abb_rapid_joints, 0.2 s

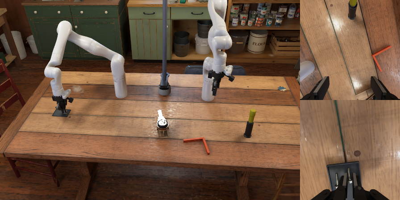R joints -86 53 -54 104 54 53 89, 324 -694 807, 0 0 -100, 99 -16 0, 9. L joints 33 1 36 109 -1 70 -69, 369 341 1051, 0 0 -100, 96 -29 0, 81. Camera 1814 136 2060, -79 -11 -60, -11 99 -4
T_ROB_R: MoveAbsJ [-86.5,53.4,-53.7,103.6,54.1,53.0,88.8], vmax, fine, tool0;
T_ROB_R: g_MoveTo 9.1;
T_ROB_L: MoveAbsJ [33.1,1.0,36.4,109.1,-0.6,70.0,-69.5], vmax, fine, tool0;
T_ROB_L: g_MoveTo 80.6;

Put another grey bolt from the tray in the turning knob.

T_ROB_R: MoveAbsJ [-87.4,54.1,-54.7,102.4,53.0,54.3,91.5], vmax, fine, tool0;
T_ROB_R: g_MoveTo 13.1;
